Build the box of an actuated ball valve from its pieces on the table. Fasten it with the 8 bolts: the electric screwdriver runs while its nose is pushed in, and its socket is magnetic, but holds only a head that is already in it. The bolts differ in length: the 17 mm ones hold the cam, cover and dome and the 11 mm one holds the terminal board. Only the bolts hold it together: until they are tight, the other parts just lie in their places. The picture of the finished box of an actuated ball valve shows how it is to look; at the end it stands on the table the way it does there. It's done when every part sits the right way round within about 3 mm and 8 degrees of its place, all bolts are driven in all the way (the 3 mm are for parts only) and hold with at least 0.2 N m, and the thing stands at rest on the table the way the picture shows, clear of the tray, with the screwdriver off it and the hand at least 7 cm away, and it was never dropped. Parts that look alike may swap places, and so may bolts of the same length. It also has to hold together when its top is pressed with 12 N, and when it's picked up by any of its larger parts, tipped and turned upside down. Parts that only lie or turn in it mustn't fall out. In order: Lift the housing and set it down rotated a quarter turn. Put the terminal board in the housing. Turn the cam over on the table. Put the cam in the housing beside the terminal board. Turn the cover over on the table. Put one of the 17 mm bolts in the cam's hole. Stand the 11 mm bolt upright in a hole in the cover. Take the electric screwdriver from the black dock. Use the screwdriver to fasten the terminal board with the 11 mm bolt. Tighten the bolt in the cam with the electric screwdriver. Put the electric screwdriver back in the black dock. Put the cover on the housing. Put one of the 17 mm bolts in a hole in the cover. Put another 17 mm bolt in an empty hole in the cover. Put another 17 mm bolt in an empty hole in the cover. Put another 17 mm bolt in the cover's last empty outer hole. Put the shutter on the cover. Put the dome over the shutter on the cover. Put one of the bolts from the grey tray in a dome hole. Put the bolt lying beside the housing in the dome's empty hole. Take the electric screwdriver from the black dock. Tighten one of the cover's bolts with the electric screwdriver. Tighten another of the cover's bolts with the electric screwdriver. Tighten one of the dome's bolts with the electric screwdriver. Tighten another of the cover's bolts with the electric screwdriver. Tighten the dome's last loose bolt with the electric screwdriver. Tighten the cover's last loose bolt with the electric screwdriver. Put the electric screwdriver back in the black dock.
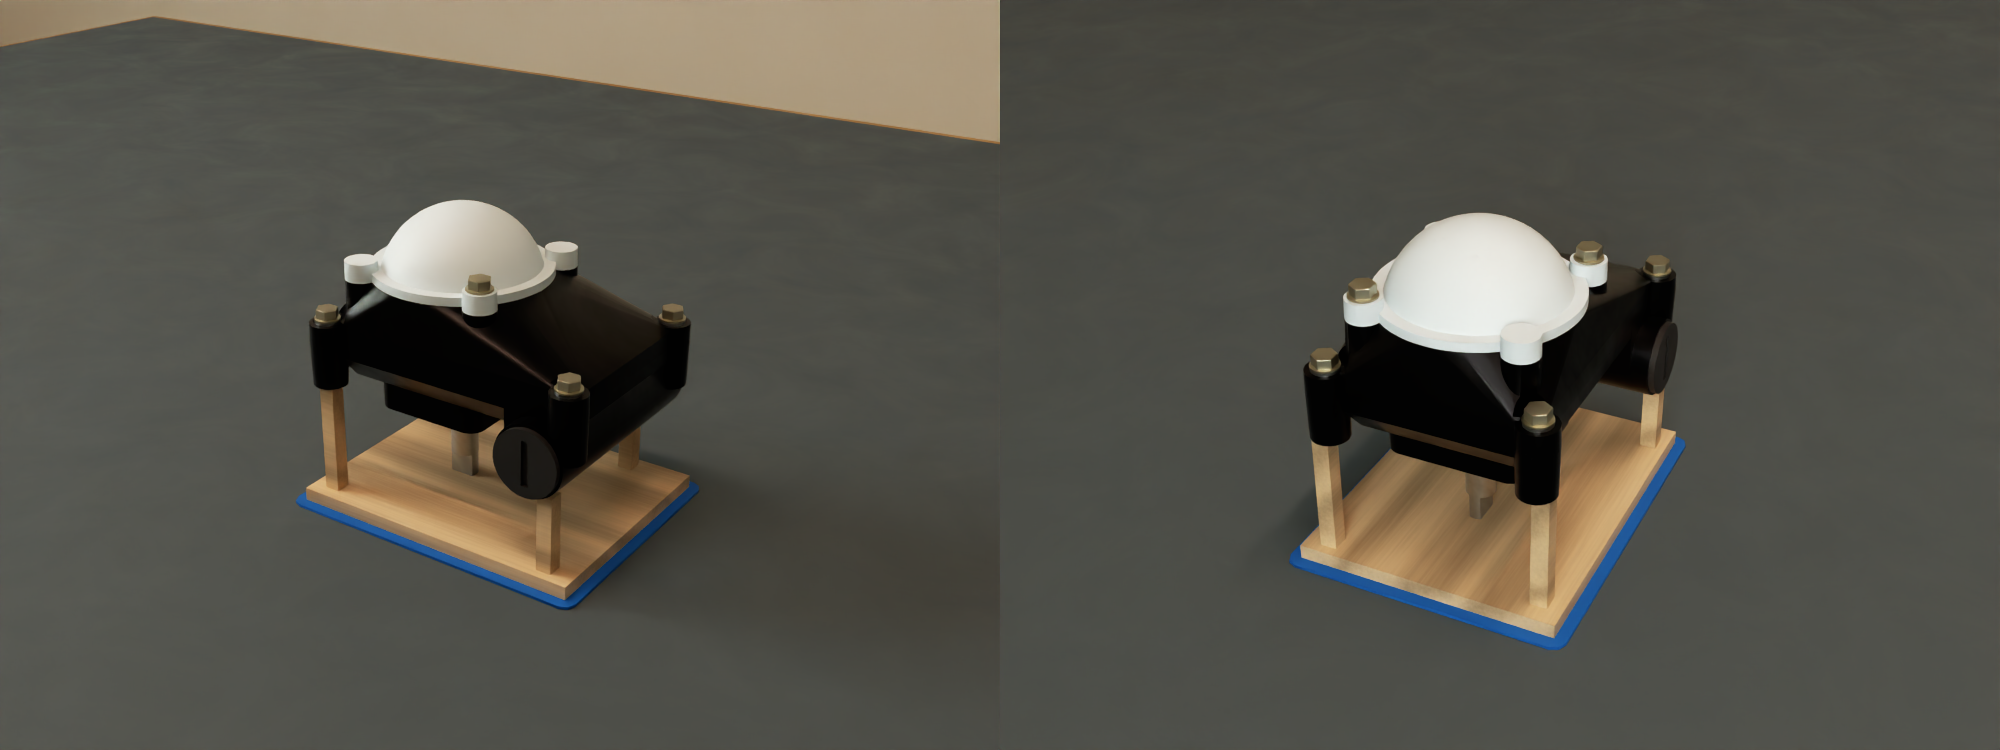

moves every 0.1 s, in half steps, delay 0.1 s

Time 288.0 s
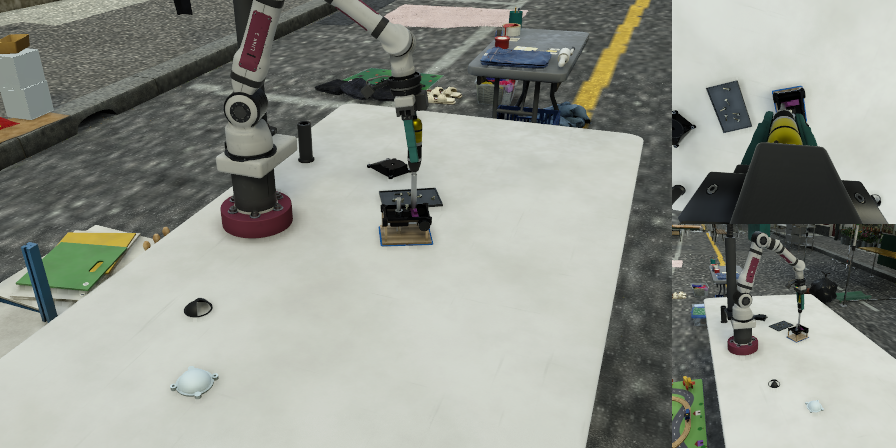C528 R538648597520598497480502402031

hold
R498510500
hold
hold
hold
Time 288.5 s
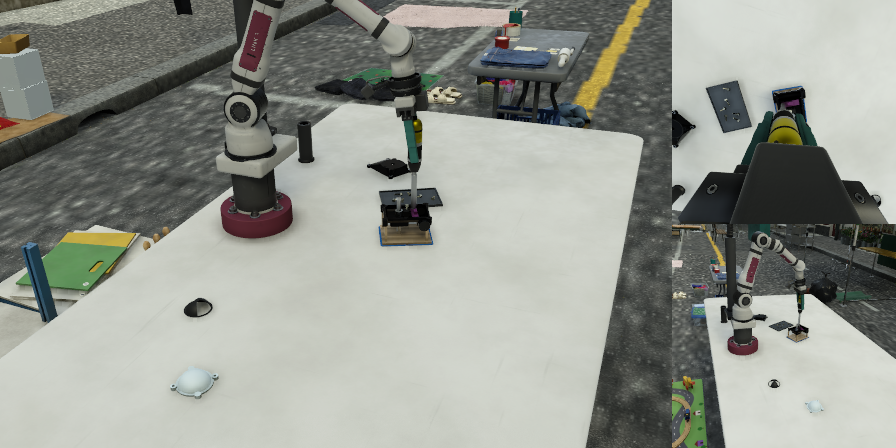C528 R538648597520598497480502402031

hold
hold
R500510500
hold
hold
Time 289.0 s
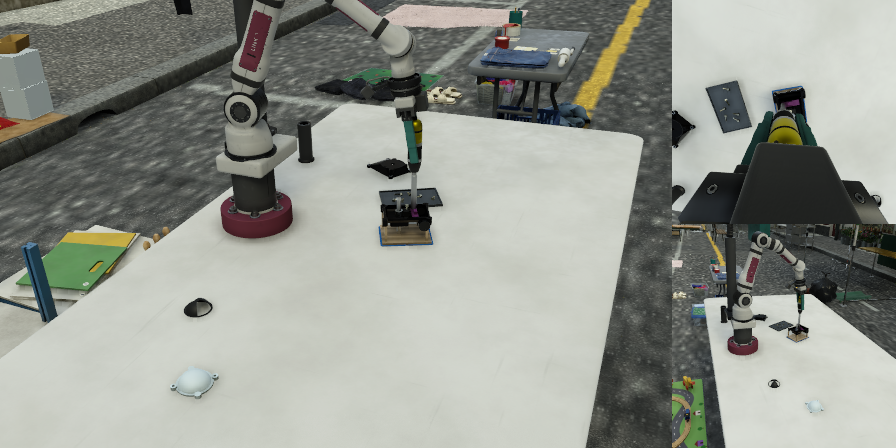C528 R538648597520598497480502402031

hold
R498510500
hold
hold
hold
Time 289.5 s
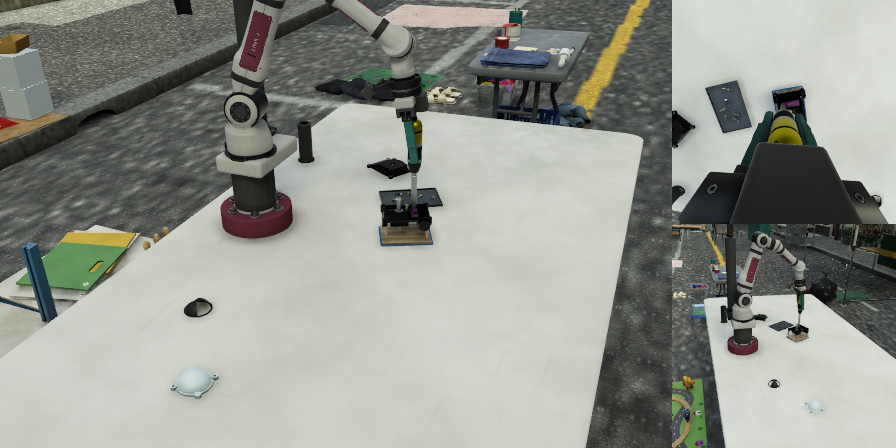C528 R538649597520598497480502402031

R500510500
hold
hold
hold
hold
